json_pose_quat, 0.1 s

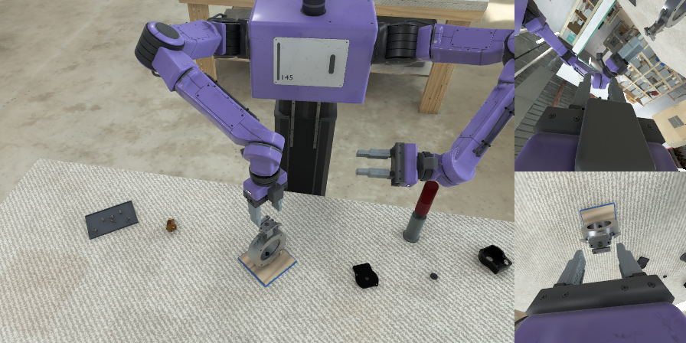R 509 -80 218, 2 2 -100, -74 68 0, 58. L 421 139 322, 1 -100 0, 86 1 -50, 34. Camera 1136 -5 1008, -69 -10 -72, -12 99 -3
{"right": {"position": [0.509, -0.080, 0.218], "rotation": [0.011, -0.402, 0.915, 0.004], "gripper": 0.058}, "left": {"position": [0.421, 0.139, 0.322], "rotation": [0.353, 0.351, 0.615, -0.612], "gripper": 0.034}}

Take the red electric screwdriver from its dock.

{"right": {"position": [0.509, -0.080, 0.228], "rotation": [0.010, -0.403, 0.915, 0.004]}}
